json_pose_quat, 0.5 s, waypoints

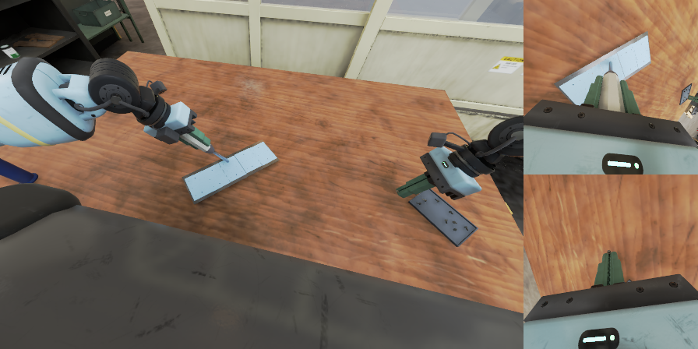R 479 -306 838, -15 38 -91, 99 3 -15, 2. L 478 255 889, 26 -38 -89, 11 -90 42, 30. Base. Camera 194 16 1256, 51 12 -85, 22 -97 0
{"right": {"position": [0.479, -0.306, 0.838], "rotation": [0.194, -0.691, -0.691, -0.083], "gripper": 0.002}, "left": {"position": [0.478, 0.255, 0.889], "rotation": [0.205, 0.969, 0.082, 0.115], "gripper": 0.030}, "base": [0.000, 0.000, 0.000]}

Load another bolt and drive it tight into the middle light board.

{"right": {"position": [0.482, -0.192, 0.833], "rotation": [0.322, -0.617, -0.699, -0.165], "gripper": 0.000}, "left": {"position": [0.471, 0.257, 0.910], "rotation": [0.206, 0.968, 0.081, 0.117], "gripper": 0.014}}
